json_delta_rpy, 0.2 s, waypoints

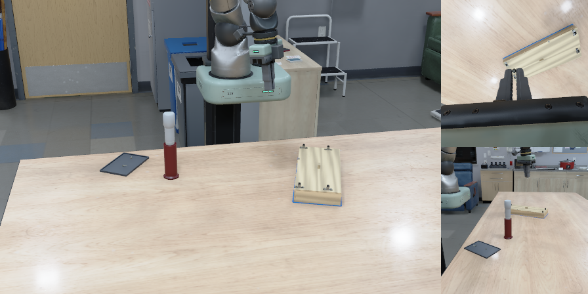R 566 0 304, 10 9 -99, -72 69 -1, 6. Base. Camera 2040 -420 771, -90 17 -39, 19 98 0

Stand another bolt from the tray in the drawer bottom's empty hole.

{"arm": {"position": {"x": 15.3, "y": 40.5, "z": -22.7}, "rotation": {"roll": -3.0, "pitch": 2.8, "yaw": 5.9}, "grip": 0.00}}
